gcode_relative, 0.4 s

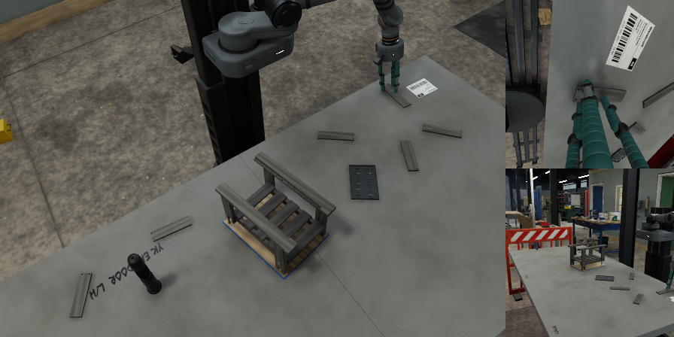R 321 545 23, 28 -2 -96, 53 84 14, 45. Base. Camera 1178 -549 1242, -54 26 -80, 52 85 -8

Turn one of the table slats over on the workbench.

G91 G1 X0.7 Y0.4 Z-2.6 A0.3 B1.5 C0.1 S41.7
